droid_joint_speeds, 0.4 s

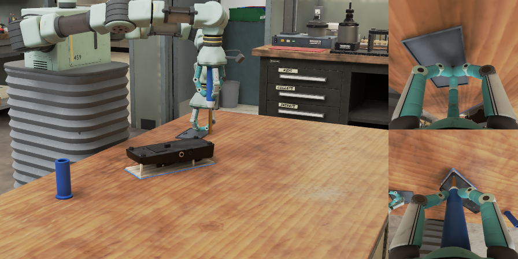R joints 104 -8 -114 37 -94 105 -68, 623 21 234, -1 0 -100, -25 -97 1, 22, tips 0 -17 146, 19 7 146, -16 12 146. L joints 89 60 -118 114 -115 65 65, 406 290 17, 0 -18 -98, 88 47 -8, 0, tips 0 7 133, 6 -4 133, -7 -3 133. Torso joints 337. Base. Camera 1527 -1461 576, -53 81 -26, 84 55 0

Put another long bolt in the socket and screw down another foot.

[0.00, 0.00, 0.00, 0.00, 0.00, 0.00, 0.00, 0.95, 0.000, 0.000, 0.000, 0.000, 0.000, 0.000, 0.000, 0.000, 0.000, 0.03, 0.01, 0.01, 0.02, 0.01, 0.04, -0.01, 1.00, 0.000, 0.000, 0.000, 0.003, 0.000, 0.000, -0.002, -0.002, 0.000, 0.000, 0.000, 0.000, 0.000]
